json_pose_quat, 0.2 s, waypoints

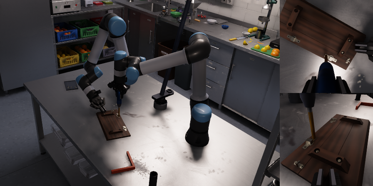R 397 -168 792, -15 84 -52, 98 17 0, 10. L 340 -49 951, 0 0 -100, 18 -98 0, 32. Camera 1267 1269 1892, -56 -67 -50, -79 62 5
{"right": {"position": [0.397, -0.168, 0.792], "rotation": [0.375, -0.561, -0.668, -0.315], "gripper": 0.010}, "left": {"position": [0.340, -0.049, 0.951], "rotation": [0.002, 0.996, 0.089, 0.000], "gripper": 0.032}}

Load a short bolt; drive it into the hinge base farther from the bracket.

{"right": {"position": [0.397, -0.168, 0.789], "rotation": [0.372, -0.562, -0.669, -0.313]}, "left": {"position": [0.340, -0.050, 0.955], "rotation": [0.003, 0.996, 0.089, 0.001], "gripper": 0.023}}
